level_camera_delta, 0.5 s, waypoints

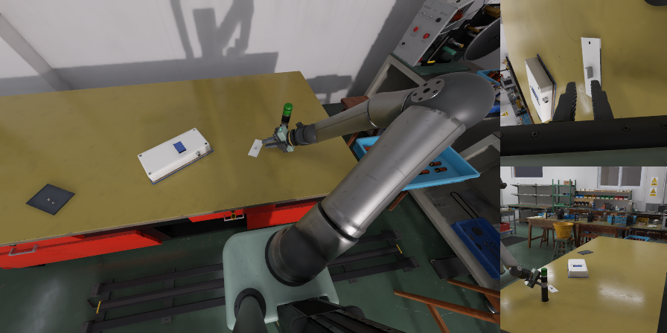R 75 590 522, -76 58 29, 55 81 -20, 19. Base. Camera 643, 0 83 55, 100 0 0

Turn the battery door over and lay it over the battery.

R485490505487500468503
